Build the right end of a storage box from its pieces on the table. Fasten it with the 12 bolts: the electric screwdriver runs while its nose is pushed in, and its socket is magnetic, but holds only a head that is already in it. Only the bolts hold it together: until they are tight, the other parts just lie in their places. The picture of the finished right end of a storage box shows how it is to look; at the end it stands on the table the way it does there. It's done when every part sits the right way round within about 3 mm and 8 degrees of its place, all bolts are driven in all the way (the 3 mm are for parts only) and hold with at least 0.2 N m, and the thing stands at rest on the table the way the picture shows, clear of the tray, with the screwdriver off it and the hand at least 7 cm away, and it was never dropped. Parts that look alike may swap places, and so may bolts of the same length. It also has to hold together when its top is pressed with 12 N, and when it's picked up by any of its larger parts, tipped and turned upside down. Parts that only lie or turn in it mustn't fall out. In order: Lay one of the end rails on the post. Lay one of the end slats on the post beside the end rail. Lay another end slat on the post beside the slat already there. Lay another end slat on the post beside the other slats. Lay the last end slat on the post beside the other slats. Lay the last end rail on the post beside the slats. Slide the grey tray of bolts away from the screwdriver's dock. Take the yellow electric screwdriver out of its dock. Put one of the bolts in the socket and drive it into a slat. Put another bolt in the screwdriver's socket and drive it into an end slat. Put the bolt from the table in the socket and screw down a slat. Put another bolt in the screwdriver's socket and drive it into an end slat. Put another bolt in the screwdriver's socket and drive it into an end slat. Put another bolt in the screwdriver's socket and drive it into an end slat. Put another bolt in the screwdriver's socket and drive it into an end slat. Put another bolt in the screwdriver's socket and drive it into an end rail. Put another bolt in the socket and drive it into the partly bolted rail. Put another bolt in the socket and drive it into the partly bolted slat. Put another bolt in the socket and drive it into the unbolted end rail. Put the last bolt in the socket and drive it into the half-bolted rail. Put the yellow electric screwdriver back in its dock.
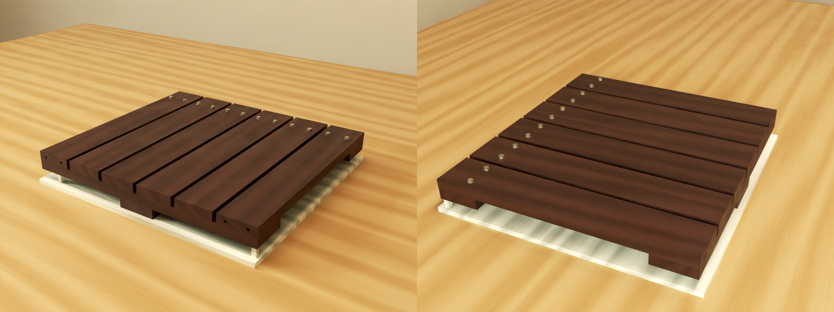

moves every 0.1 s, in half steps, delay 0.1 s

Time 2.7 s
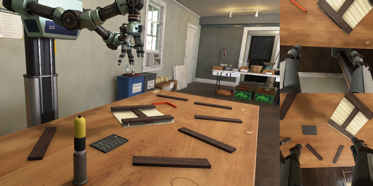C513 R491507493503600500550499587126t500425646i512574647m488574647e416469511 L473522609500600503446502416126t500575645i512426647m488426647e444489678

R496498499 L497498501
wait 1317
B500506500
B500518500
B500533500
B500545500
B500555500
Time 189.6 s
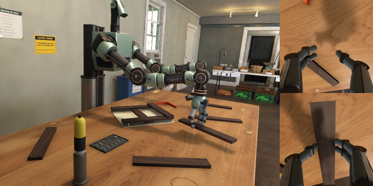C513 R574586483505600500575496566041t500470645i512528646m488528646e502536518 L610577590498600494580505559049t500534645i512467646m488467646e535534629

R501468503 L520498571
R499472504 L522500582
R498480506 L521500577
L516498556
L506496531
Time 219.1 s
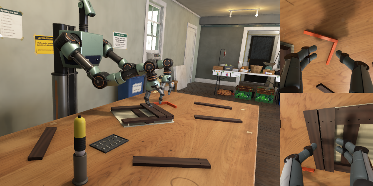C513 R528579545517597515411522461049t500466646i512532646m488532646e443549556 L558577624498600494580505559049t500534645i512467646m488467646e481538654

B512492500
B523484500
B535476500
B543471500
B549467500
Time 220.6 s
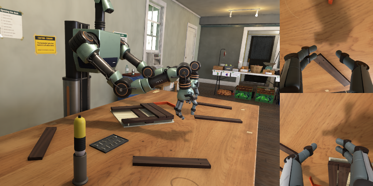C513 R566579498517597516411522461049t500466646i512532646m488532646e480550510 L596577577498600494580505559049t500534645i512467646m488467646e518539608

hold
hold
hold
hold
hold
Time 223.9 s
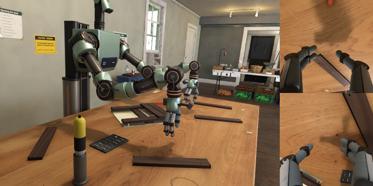C513 R538583450504600505460506409071t500455646i512543646m488544646e464549478 L596577578498600494580505559049t500534645i512467646m488467646e518538608

R448506415492460504500
R449504418493462503500
R451504419494464506500
R453504418494464506500
R461502428495468504500
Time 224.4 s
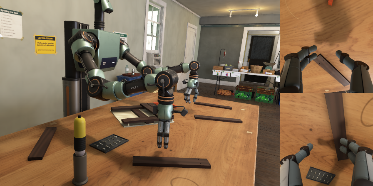C513 R524585428498600500493500400071t500455646i512543646m488544646e457544467 L595577578498600494580505559049t500534645i512467646m488467646e518538608

R472502452496476502500
R482500473496486502500
R492498490
hold
hold
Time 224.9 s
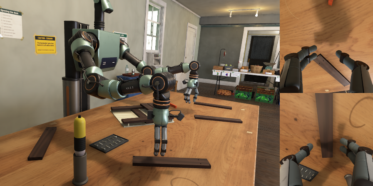C513 R520586420497600498505498400071t500455646i512543646m488544646e456542464 L595577578498600494580505559049t500534645i512467646m488467646e518538608

hold
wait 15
R499504502t500502500i500498500m500498500
R501516503t500510499i500492500m500492500
R499532504t500519497i500486499m500486499
R498546503497500501500t500525495i500481497m500481497
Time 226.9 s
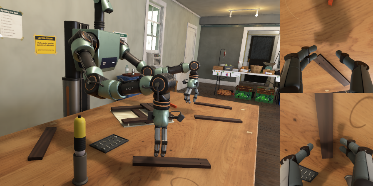C513 R521588420497600498505498400062t500460645i512540646m488540646e456542465 L595577578498600494580505559049t500534645i512467646m488467646e518538608

R498548503t500496500i500502500m500502500
R498540503t500487502i500508501
R498526503t500484503
R499516502m500505501
R499506502
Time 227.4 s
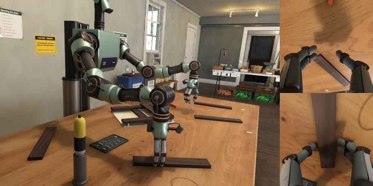C513 R520599420496600497505497400061t500461645i512538646m488539646e456545467 L595577578498600494580505559049t500534645i512467646m488467646e518538608

R499500502
hold
Rt500504500i500496500m500496500
Rt500512500i500488500m500488500
Rm500488500
Rt500512500i500488500m500488500
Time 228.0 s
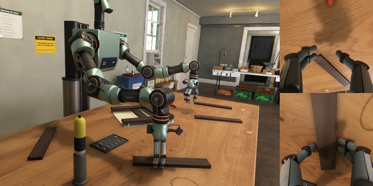C513 R521599420497600497505497400053t500464646i512533647m488534647e456544467 L595577578498600494580505559049t500534645i512467646m488467646e518538608

Rt500504499i500497499m500497499
Rt500511497i500492498m500493498
Rt500520494i500487496m500487496
Rt500523493i500484496m500485496
Rt500524493i500483496m500484496
Rm500483496
Ri500482496
R497496501i500482495
R498484499
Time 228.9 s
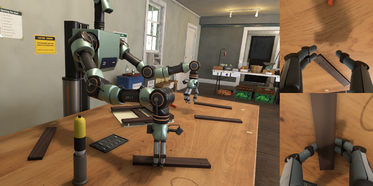C513 R521599420497600497505497400041t500469645i512528646m488528646e456545467 L595577578498600494580505559049t500534645i512467646m488467646e518538608

R497468501
R498448503m500483495
R498444503
R499450502
R499466502
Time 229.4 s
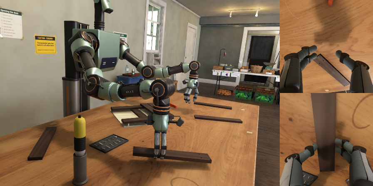C513 R521589420497600496505496400041t500469645i512528647m488528646e456543465 L595577578498600494580505559049t500534645i512467646m488467646e518538608

hold
R499492502
hold
hold
hold
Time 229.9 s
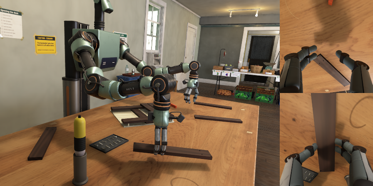C513 R521587420496600497505497400041t500469645i512528647m488528646e456542465 L595577578498600494580505559049t500534645i512467646m488467646e518538608

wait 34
Ri500481494
hold
hold
hold
hold
hold
hold
hold
hold
hold
Rm500484496
hold
R502494511502494497500 L495492497495496504500
R508488524509484494500 L487486487487490508500t500501500i500499500m500499500
R516480544518470488500 L479476474474482517500t500510500i500490500m500490500
R526474565528456480500 L472468460462474525500t500511500i500489500m500489500
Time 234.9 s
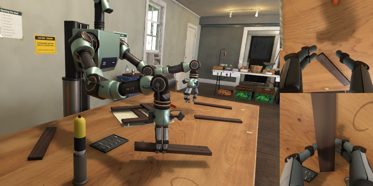C513 R523585425501600503517503401041t500469645i512528646m488528646e456542465 L593575574493598484575516564053t500535645i512466646m488466646e519538609

R533468580533446472500 L464460450455468535500
R538464588534442467500 L458454441450464543500i500495500
R537464589533440462500 L456452437451466549500
R537466589532442459500 L459456439454470551500
R538466590530446455500 L457456438456472552500
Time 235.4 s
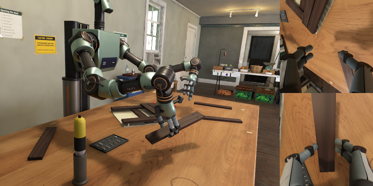C513 R532578445518593533562516423041t500469645i512528646m488528646e455543465 L584566561471579445544561566071t500544645i512456647m488457646e521537613

R540466591527450448500 L455456434455474557500
R541466594526452443500 L452454432456476562500
R540466591524454442500 L454454431457480565500
R539468586523458441500 L457458435461486563500
R542470588520462437500 L459462439463492559500
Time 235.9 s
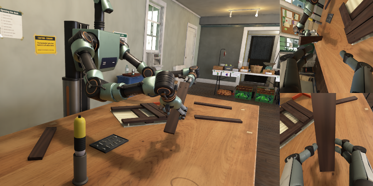C513 R543569469535568564591491460041t500469645i512528646m488528646e456546468 L572556544456531416489591540071t500545645i512456647m488456646e519540614

R541472590518468433500 L464468450470494549500
R538472588519472431500 L474474466478496536500
R537470592517476427500 L483484482486500522500
R536468591516482429500 L493492496494500508500
R536470594514486428500
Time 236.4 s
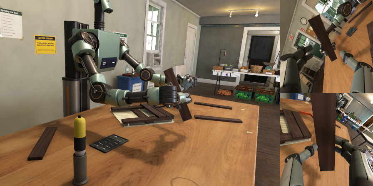C513 R555561495546526585574436479041t500469645i512528646m488528646e459554480 L565551533454497411456587520071t500545645i512456647m488456646e515544610

R537472589514492428500
R532476574512496438500
R523482552509498458500
R512488529504500476500
hold
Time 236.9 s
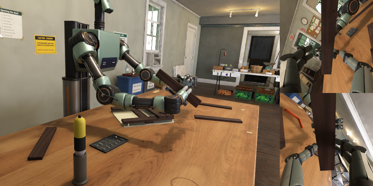C513 R563556511547496588540412475041t500469645i512528646m488528646e464557490 L565551533454497411456587521071t500545645i512456647m488456646e515544610

hold
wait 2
R499498502
hold
B495500496
B485500488
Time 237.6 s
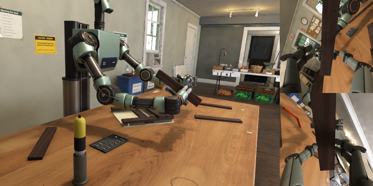C513 R563556512548495588538411475041t500469645i512528646m488528646e464557491 L565551533454497411456587521071t500545645i512456647m488456646e515544610

B474501479
B464502471
B455502464
B447502458
B441503453
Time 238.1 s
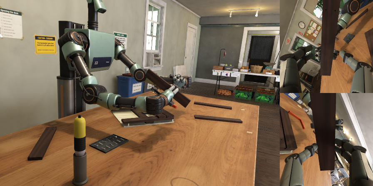C513 R539556504556495583535411471041t500469645i512528646m488528646e433557494 L543551525445497417458587525071t500545645i512456647m488456646e498544606

B437504449
B433505445
B430505443
B431504443
B433504446
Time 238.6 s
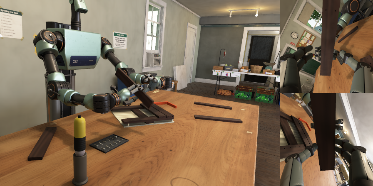C513 R495556497570495572530411466041t500469645i512528646m488528646e393557504 L502551517431497427463587532071t500545645i512456647m488456646e475544604

B436504448
B443503454
B448503457
B457503465
B466502472
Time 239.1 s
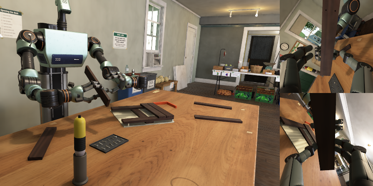C513 R443555498582495556522411460041t500469645i512528646m488528646e344557526 L455551516418497442470587538071t500545645i512456647m488456646e445544607

B475501479
B486500488
hold
hold
hold
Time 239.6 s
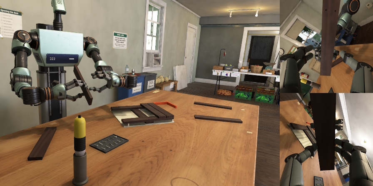C513 R430556500585495552520411459041t500469645i512528646m488528646e335557531 L443551517416497447472587540071t500545645i512456647m488456646e439543608

hold
hold
hold
hold
hold
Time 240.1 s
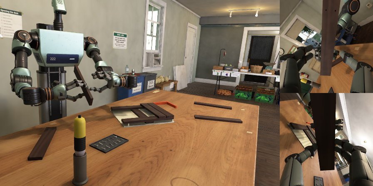C513 R431556500585495552520411459041t500469645i512528646m488528646e335557531 L443551517416497447472587540071t500545645i512456647m488456646e439544609

hold
hold
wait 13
Rt500522494
hold
hold
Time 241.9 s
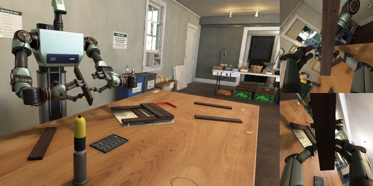C513 R431556500585495552520411459041t500469645i512528646m488528646e335557531 L443551517416497447472587540071t500545645i512456647m488456646e439544609

Rt500523493
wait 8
L490498501
L479498496499498497500
L466500489501494496500
L457502486502494494500
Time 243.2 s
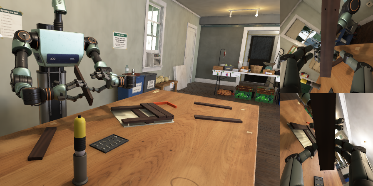C513 R431556500585495552520411459041t500469645i512528646m488528646e335557531 L440551516416499445473588540071t500545645i512456647m488456646e435547609

L458502484501496496500
L469500484
L481500489
L489498495
L493498500
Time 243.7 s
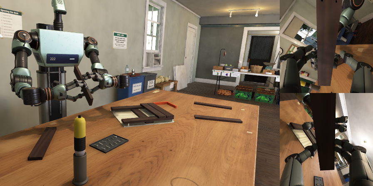C513 R431556499585495552520411459041t500469645i512528646m488528646e335557531 L433552512417501444474588540071t500545645i512456647m488456646e430549608

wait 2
Lt500499500i500501500m500501500
Lt500490500i500509500m500509500
Lt500487500i500512500m500512500
Lt500488500i500512500m500512500
Lt500488500i500512500m500512500
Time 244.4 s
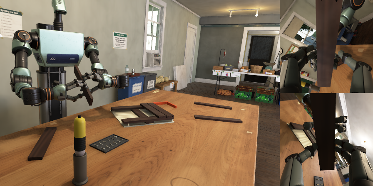C513 R431556500585495552520411459041t500469645i512528646m488528646e335557531 L432552512417501444474588540054t500535645i512464647m488465646e430549607

Lt500496500i500504500m500504500
Lt500495499i500504499m500504499
Lt500487496i500510497m500510497
Lt500478492i500517495m500517495
Lt500479493
